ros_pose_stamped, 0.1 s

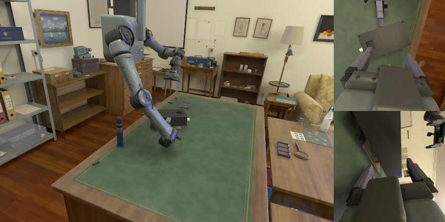R 313 -41 78, -5 100 1, 1 -1 100, 94. L 285 145 289, -9 -45 -89, -98 19 0, 94. Base. Camera 469 -1333 750, -12 91 -40, 99 15 5
right_pose: {position: {x: 0.3126, y: -0.0410, z: 0.0779}, orientation: {x: 0.016, y: -0.704, z: -0.709, w: 0.021}}
right_gripper: {position: 0.0937}
left_pose: {position: {x: 0.2852, y: 0.1453, z: 0.2895}, orientation: {x: 0.618, y: -0.749, z: 0.150, w: 0.185}}
left_gripper: {position: 0.0940}
base: {forward: 0.0000, left: 0.0000, turn_left: 0.000}

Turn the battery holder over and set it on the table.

right_pose: {position: {x: 0.3132, y: -0.0459, z: 0.0784}, orientation: {x: 0.017, y: -0.704, z: -0.710, w: 0.021}}
left_pose: {position: {x: 0.2853, y: 0.1453, z: 0.2894}, orientation: {x: 0.618, y: -0.749, z: 0.150, w: 0.185}}
